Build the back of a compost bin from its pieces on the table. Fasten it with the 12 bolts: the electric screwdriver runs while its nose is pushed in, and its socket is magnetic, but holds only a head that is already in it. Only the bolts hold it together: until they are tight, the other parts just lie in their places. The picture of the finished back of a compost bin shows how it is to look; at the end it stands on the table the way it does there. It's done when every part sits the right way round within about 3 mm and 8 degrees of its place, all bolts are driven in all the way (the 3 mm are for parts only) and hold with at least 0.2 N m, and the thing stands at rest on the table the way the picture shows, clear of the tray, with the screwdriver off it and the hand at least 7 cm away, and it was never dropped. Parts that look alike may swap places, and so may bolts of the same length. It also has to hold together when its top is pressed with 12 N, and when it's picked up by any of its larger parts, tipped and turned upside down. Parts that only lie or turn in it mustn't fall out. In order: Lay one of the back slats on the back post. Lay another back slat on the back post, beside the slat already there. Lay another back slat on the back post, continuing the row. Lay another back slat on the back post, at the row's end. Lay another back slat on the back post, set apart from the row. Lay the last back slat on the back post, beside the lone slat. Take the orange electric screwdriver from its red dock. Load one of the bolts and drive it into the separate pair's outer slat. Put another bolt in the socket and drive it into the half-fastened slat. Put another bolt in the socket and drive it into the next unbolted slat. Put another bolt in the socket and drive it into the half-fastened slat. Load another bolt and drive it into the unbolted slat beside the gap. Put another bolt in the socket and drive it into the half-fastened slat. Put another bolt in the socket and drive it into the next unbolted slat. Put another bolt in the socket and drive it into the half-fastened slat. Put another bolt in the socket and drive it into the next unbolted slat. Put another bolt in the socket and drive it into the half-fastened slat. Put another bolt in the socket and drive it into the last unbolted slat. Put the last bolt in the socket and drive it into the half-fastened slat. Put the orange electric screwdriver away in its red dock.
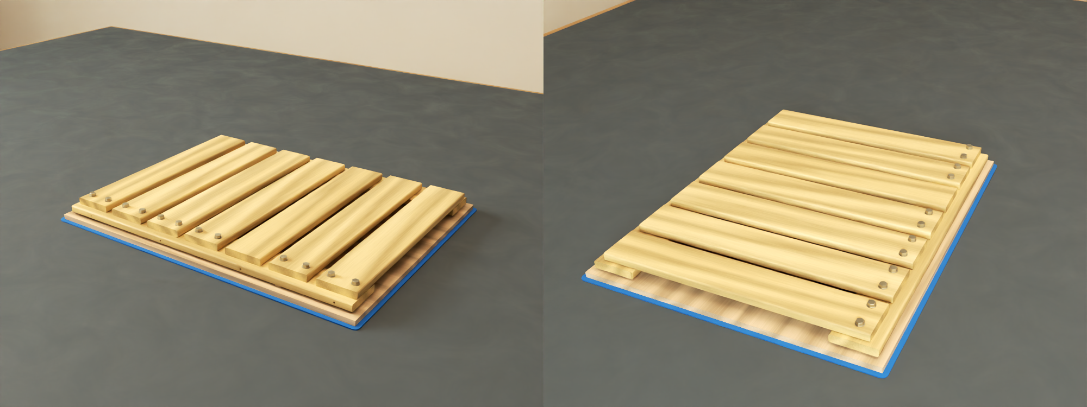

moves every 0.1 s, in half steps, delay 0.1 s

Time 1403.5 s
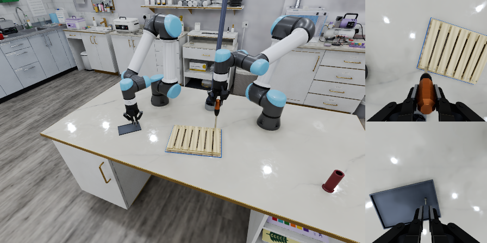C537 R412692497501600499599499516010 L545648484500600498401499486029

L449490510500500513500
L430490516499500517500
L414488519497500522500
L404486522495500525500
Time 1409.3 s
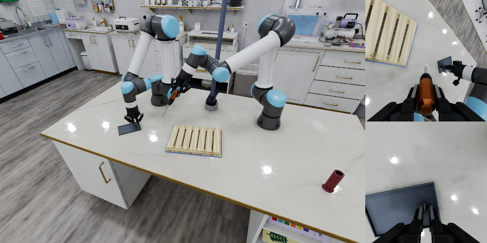C537 R413697497501600501598499519010 L482640500450586490415449487029

R500504500
hold
R499502498
hold
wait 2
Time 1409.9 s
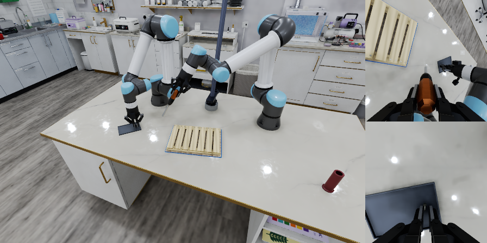C537 R413698497501600500598499519010 L482640499450586490415449487029

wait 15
R500504500500500500490
hold
hold
R500502500
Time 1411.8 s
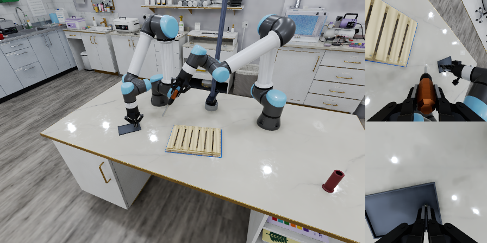C537 R413698497501600500598499519001 L482640499450586490415449487029

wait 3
R500498500
R500488500
R502474499500502500500
R504464499499504498500
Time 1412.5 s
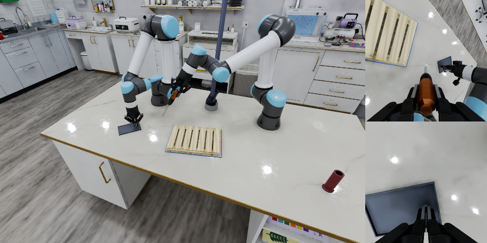C537 R413695497501600500598499518001 L482640499450586490415449487029

R510470499501510496500
R516480499503518489500
R527490498507532481500
R539494496509544476500
